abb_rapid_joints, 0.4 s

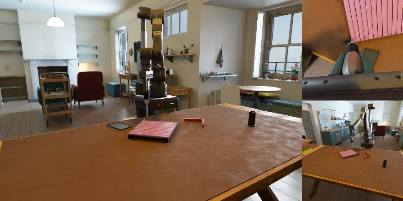R joints 35 23 106 0 51 -70, 327 -267 237, 1 0 -100, 58 -81 0, 33. Torso joints 490. Base. Camera 1463 -921 415, -84 51 -19, 52 85 -1
MoveAbsJ [34.8,22.9,105.9,0.3,51.2,-70.3], vmax, fine, tool0;
g_MoveTo 32.8;
Set_torso [490.2];
Set_base [0.0,0.0,0.0];

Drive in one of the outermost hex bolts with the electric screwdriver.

MoveAbsJ [35.9,24.6,106.1,0.4,49.4,-77.7], vmax, fine, tool0;
g_MoveTo 0.3;
Set_base [0.0,-0.1,0.0];
